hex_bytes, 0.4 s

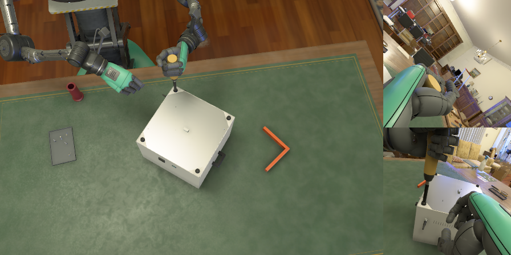R -188 1045 571, 42 89 16, 74 -23 -63, 2, tips 18 34 106, 18 60 108, 6 43 74, -10 40 66, -22 39 60. L -119 902 549, -92 -11 -39, -40 10 91, 0, tips 36 -63 103, 20 -36 70, 5 -34 69, -9 -33 63, -22 -31 60. Base. Camera 1296, 0 93 36, 100 0 0

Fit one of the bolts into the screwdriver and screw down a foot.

800800800800800800FAF8008008008008008008008008008008008008008008007D880F7FC800800800FFF800800800800800800800800800800800800800800800800800800
